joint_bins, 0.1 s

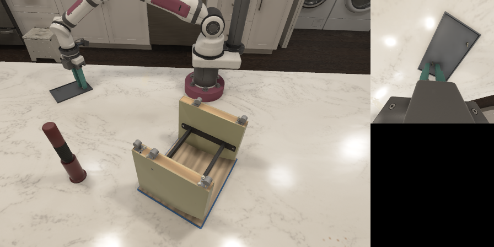R joints 88 62 65 -17 62 -77, 19 -519 18, 0 0 -100, -46 -89 0, 14. Camera 796 -96 610, -69 2 -72, -1 100 4

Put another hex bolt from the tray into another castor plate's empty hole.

128 128 128 128 128 130 0
